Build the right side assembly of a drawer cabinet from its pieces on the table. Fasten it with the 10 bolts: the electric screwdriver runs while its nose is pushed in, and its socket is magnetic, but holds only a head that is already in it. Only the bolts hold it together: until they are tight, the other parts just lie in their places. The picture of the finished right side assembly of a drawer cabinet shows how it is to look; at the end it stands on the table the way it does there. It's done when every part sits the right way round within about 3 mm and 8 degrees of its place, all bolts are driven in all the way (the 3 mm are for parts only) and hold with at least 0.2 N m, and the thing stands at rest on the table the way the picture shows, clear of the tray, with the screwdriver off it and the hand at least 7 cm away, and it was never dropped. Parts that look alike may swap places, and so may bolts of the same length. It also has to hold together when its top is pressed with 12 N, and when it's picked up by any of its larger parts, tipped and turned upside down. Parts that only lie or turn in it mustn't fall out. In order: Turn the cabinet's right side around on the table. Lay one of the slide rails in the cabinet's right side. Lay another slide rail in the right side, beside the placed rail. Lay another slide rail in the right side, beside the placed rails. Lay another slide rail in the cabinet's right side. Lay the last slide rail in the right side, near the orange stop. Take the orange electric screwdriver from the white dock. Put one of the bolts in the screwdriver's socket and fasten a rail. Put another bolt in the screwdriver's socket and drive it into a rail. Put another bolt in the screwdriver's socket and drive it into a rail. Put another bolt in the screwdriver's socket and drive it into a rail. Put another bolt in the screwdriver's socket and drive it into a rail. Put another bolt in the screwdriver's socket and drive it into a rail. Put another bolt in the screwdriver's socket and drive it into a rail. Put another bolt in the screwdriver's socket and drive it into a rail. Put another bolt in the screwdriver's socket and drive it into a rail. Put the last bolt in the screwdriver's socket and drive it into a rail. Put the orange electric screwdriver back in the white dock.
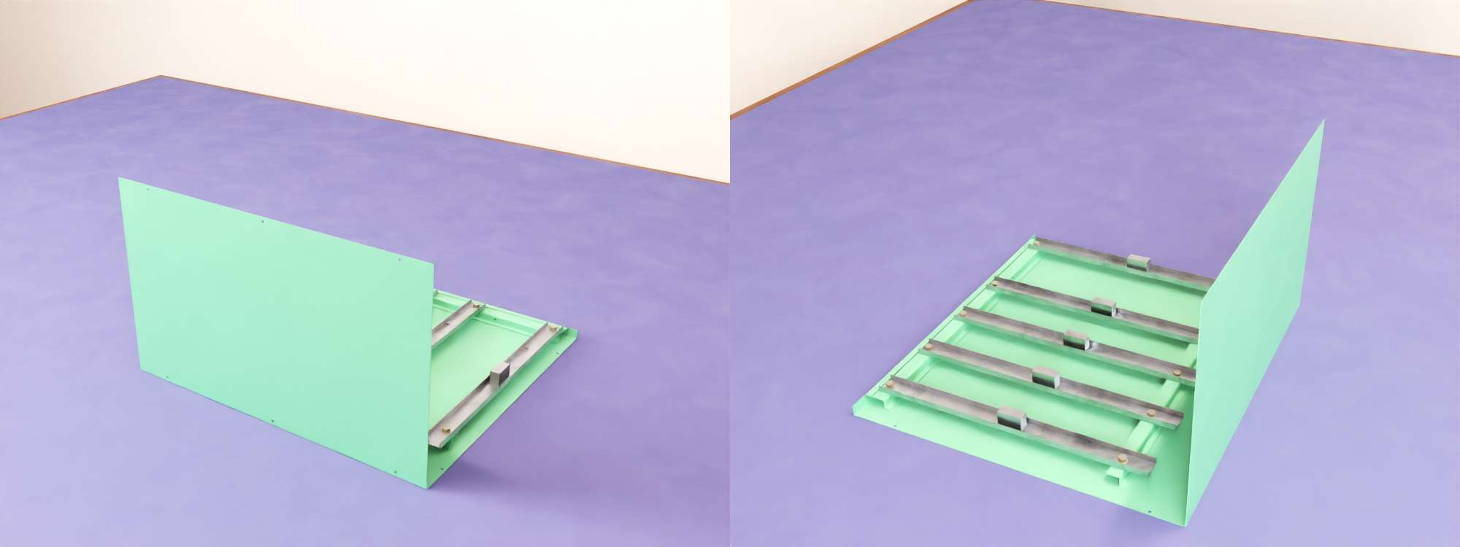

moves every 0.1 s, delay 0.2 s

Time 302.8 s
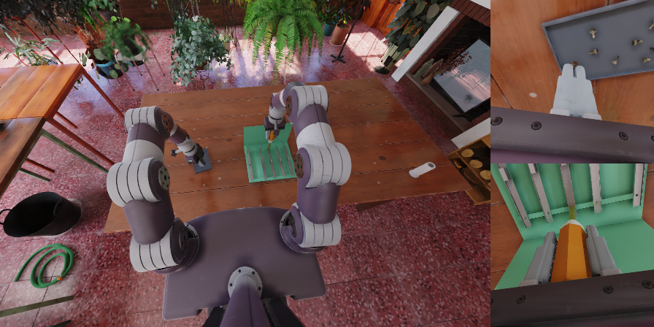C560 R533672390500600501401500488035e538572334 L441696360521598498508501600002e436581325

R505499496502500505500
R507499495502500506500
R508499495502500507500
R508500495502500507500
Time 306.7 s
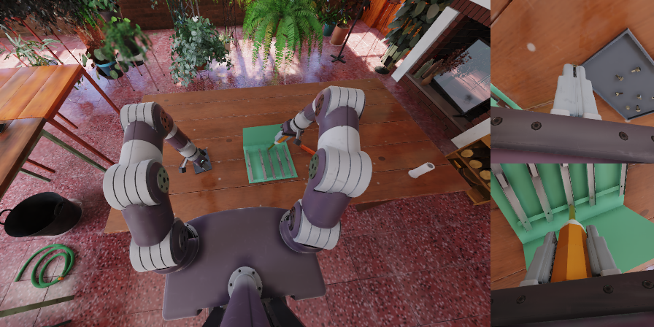C560 R544672385464592515407466486035e555569328 L449694352528596501412525540002e438576322

R490482491500500501500 L510498489488458495500
R479479482498499503500 L510498488487458495500
R468482473496498505500 L510498487487458495500
R462486468495498507500 L509498488486459495500
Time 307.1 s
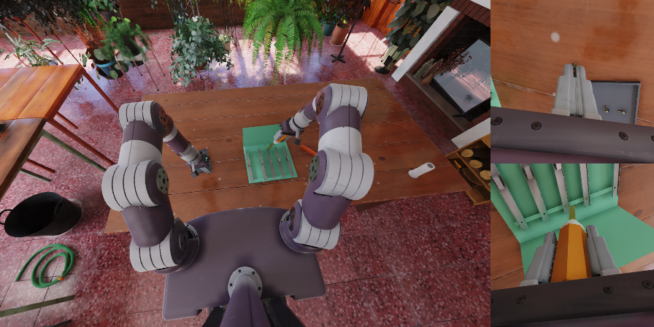C560 R539667381463592514408465486035e553564324 L453693348532595502407532483002e438574321

R461488466494498508500 L509498489486459495500
R461489465494498509500 L510498490485459495500
R459489464493498510500 L510498489484459495500
R458488464493497511500 L510497489484460496500
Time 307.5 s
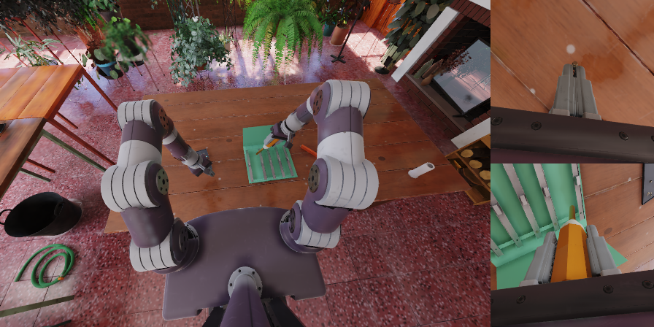C560 R523662368453588506412454487035e547559318 L457693344537593504438528427002e439573321

R459489464493497510500 L510496489484460496500
R460491465494498509500 L511495490485464496500
R461492467495498509500 L511495491487469496500
R465494471496498507500 L512493494491479498500
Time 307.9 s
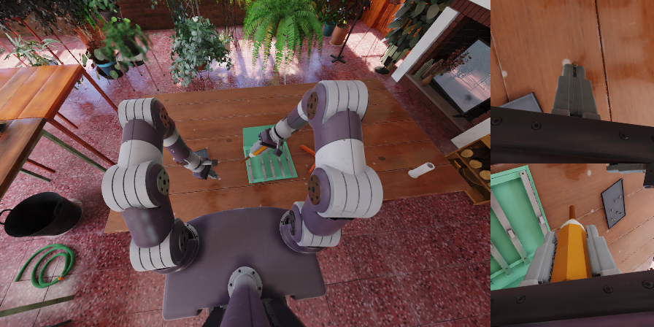C560 R506658353442581497419442489035e541556313 L462692340540591505491509401002e440571321

R470498477497499505500 L512491496495489499500
R477503485 L508492498498495499500
R485506492
R493505496
